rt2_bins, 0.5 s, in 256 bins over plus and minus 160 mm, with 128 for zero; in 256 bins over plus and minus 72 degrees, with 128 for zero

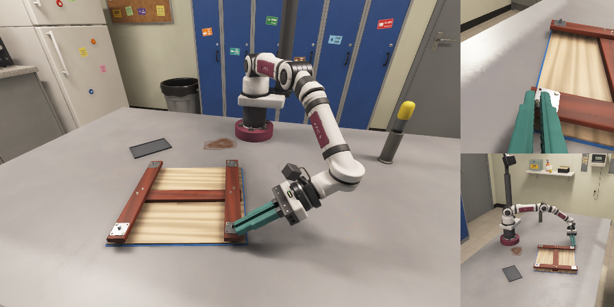R 560 82 50, 37 -79 -48, -91 -42 0, 6. Camera 867 158 434, -81 -26 -52, -29 96 -2

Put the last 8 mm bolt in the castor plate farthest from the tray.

0 129 128 126 128 128 128 254
